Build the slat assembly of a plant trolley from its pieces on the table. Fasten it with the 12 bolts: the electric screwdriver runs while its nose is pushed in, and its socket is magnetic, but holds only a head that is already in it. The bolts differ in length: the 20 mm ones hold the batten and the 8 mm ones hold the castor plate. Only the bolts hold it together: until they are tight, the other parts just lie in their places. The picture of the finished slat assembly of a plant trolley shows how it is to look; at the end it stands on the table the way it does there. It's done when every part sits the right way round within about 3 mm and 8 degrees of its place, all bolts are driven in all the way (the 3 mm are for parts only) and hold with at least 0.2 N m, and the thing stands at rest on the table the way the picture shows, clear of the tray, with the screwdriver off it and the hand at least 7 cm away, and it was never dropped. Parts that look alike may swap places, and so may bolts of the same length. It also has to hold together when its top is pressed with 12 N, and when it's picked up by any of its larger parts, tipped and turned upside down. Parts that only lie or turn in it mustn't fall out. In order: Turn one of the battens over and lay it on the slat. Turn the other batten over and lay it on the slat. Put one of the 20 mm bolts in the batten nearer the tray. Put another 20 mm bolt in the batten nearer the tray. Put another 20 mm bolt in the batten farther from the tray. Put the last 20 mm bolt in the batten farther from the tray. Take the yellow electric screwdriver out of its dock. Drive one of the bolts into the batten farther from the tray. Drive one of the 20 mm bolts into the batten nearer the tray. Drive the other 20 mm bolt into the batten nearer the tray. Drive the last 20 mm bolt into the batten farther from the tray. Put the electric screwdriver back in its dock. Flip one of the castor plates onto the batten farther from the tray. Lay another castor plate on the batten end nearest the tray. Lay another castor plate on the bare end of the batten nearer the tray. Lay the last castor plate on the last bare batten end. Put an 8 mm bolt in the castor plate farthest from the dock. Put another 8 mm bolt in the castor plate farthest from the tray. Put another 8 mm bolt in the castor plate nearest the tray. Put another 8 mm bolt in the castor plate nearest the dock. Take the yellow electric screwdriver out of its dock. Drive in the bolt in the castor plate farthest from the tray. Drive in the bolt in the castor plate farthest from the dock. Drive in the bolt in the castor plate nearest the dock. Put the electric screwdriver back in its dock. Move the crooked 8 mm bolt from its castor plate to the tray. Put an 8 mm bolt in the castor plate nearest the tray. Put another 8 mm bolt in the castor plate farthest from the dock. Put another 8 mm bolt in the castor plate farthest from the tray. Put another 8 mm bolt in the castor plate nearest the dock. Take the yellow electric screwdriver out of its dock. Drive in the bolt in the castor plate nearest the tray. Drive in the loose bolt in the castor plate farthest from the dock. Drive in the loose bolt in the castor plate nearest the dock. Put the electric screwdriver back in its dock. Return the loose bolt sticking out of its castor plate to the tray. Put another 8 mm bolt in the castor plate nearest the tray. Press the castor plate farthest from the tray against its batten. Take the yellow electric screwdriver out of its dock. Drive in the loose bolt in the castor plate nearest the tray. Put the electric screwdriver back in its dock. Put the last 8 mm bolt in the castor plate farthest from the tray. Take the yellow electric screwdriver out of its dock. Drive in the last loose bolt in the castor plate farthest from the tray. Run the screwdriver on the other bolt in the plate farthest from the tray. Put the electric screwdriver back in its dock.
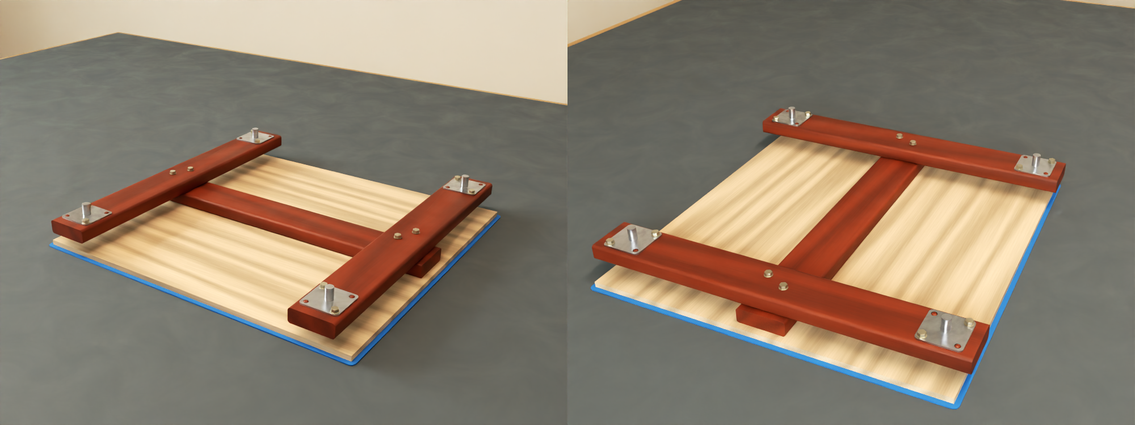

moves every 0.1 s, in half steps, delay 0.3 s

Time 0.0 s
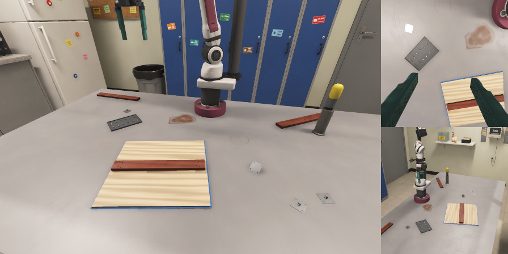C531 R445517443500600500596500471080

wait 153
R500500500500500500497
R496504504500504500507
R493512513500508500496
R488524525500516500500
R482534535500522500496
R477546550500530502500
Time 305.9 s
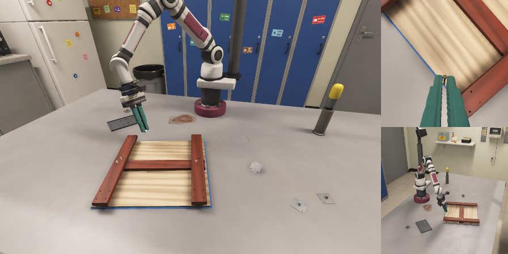C531 R459592393533591474431504428006

R598490439469488460500
R586496444471488464500
R571506455476490470500
R556514468482494477500
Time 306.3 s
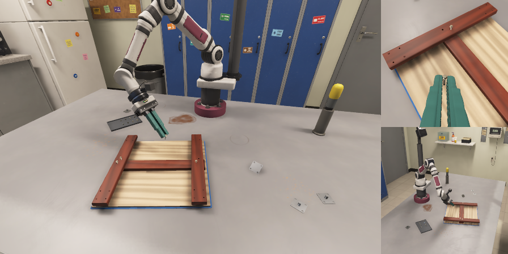C531 R478589380557573462439505421006

R539516479489498485500
R523516490493498490500
R510514497
R502510500
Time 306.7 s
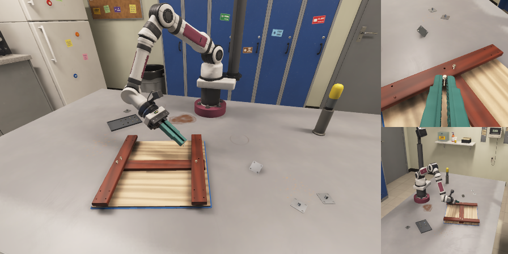C531 R494590370573552456447504415006

hold
R498502500
hold
hold
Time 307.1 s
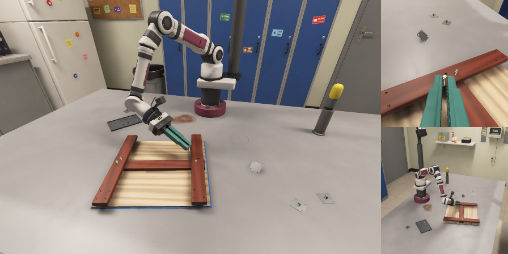C531 R497593369576548455448503415006

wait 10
R502500498
R506502496
R511502491
R517500487
R521498485
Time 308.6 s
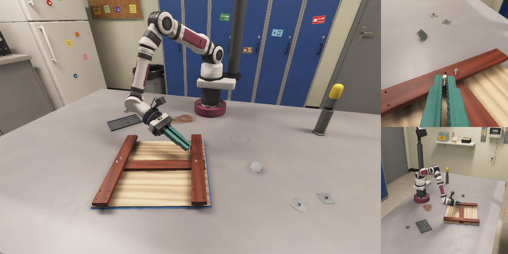C531 R497593369576548455448503415006

R521500485
R519502487
R515502491
R512504493
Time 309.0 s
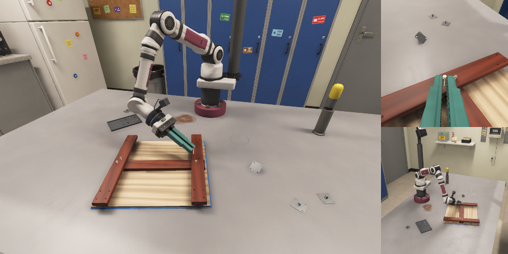C531 R501593366576548455448503415006

R508506495
R504508498
R500510498
R500508500
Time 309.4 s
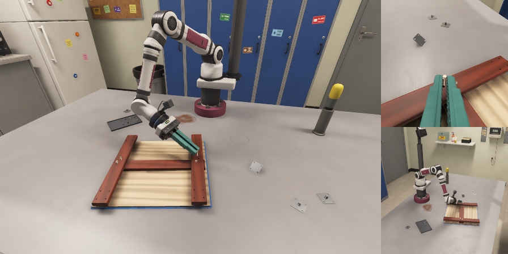C531 R504594364576548455448503415006

R502506500
hold
R500502500
hold
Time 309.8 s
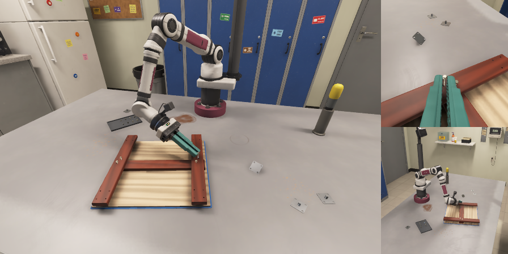C531 R504596364576548455447503415006

R500502500
R500504500
R500504502
R500504502
hold
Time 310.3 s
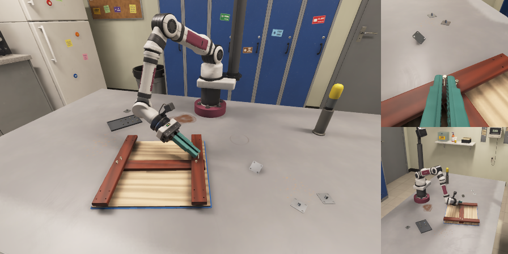C531 R504596364576548455448503415006

hold
hold
hold
hold
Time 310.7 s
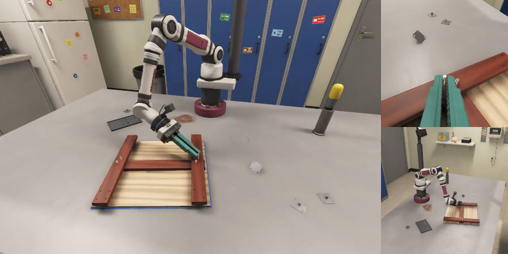C531 R504597364576548455448503415006

hold
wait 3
R498502500
hold
R500504500
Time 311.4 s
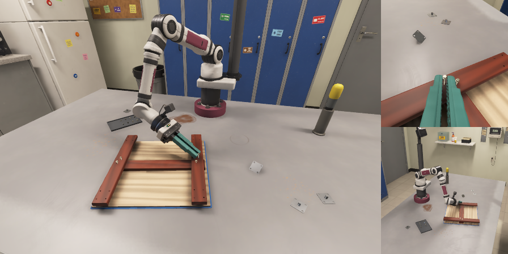C531 R504597364576548455448503415006

R500504500500500500514
R500502500500500500506
hold
hold
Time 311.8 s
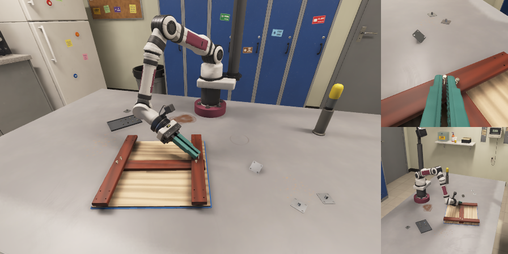C531 R504598364576547455448503415006

hold
R500498500
R500496498
R496490500
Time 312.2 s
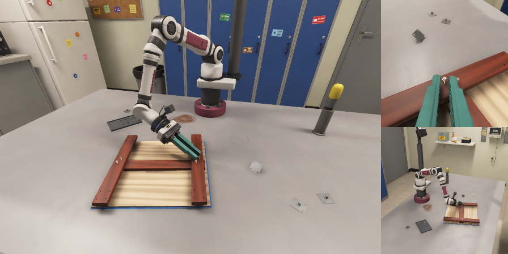C531 R504598364576548455448503415012

R490484503500500500505
R483484509
R475486514
R477490514500500500497
